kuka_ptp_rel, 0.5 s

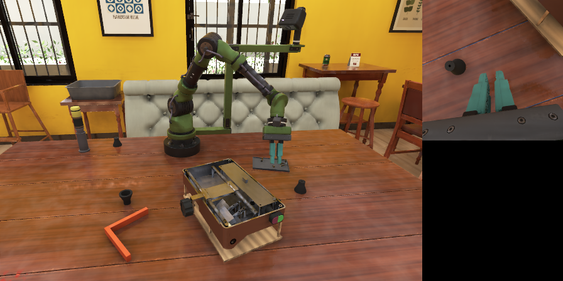R joints -34 30 30 106 143 -62 124, 313 331 93, 43 -9 -90, -20 -98 0, 13. Camera 1075 -6 535, -90 12 -42, 13 99 1

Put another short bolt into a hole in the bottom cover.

PTP_REL {A1 11.26, A2 7.56, A3 20.46, A4 -0.66, A5 13.26, A6 -3.59, A7 -15.00}
